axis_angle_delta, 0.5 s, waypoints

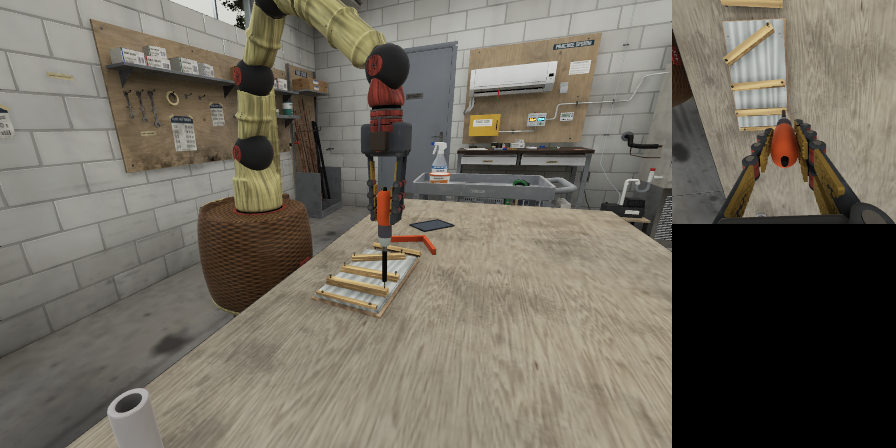R 541 -213 973, 1 -4 -100, 100 -8 1, 33. Base. Camera 712 -817 1141, -41 86 -29, 91 42 -3

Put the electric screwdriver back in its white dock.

position: -0.1 0.0 -0.1; rotation: 0.49 0.87 -0.06 0.1; gripper: 0.0
